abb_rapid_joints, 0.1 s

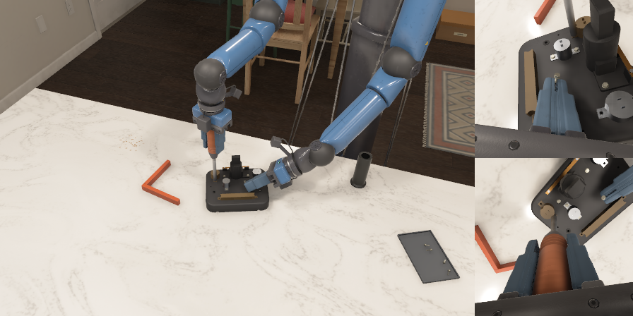R joints -20 26 67 0 -93 6, 559 -35 930, 1 1 -100, -25 97 0, 32. L joints -8 -2 61 82 -25 53, 509 62 809, 68 -52 -51, -73 -54 -42, 2. Torso joints 816. Base. Camera 1082 658 1674, -49 -55 -68, -75 66 0
T_ROB_R: MoveAbsJ [-20.4,26.2,67.0,0.2,-92.8,5.7], vmax, fine, tool0;
T_ROB_R: g_MoveTo 31.7;
T_ROB_L: MoveAbsJ [-7.5,-1.6,60.9,82.3,-25.4,53.3], vmax, fine, tool0;
T_ROB_L: g_MoveTo 1.6;
Set_torso [816.3];
Set_base [0.0,0.0,0.0];

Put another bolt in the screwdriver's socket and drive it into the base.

T_ROB_R: MoveAbsJ [-20.4,26.3,67.3,0.2,-93.4,5.6], vmax, fine, tool0;
T_ROB_R: g_MoveTo 0.0;
T_ROB_L: MoveAbsJ [-7.7,-0.9,59.6,82.4,-24.9,53.0], vmax, fine, tool0;
T_ROB_L: g_MoveTo 0.4;
Set_base [-0.1,0.0,0.0];
